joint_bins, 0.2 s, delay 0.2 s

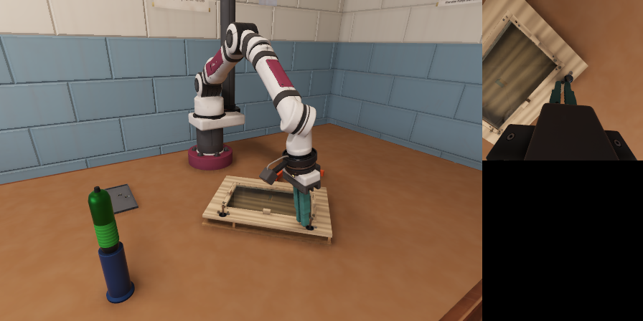R joints 6 56 70 -4 64 -115, 513 -7 56, 2 18 -98, 100 -10 0, 6. Camera 873 -397 426, -78 48 -40, 52 86 2

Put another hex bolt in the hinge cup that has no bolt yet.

128 130 127 128 128 128 0
